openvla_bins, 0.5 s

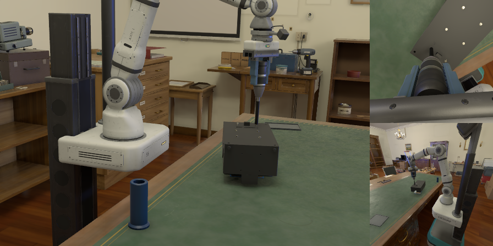R 229 -131 1396, -3 97 23, -78 12 -61, 38. Base. Camera 461, 3 -97 -24

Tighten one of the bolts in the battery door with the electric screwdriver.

128 128 128 128 128 128 64 128 128 128
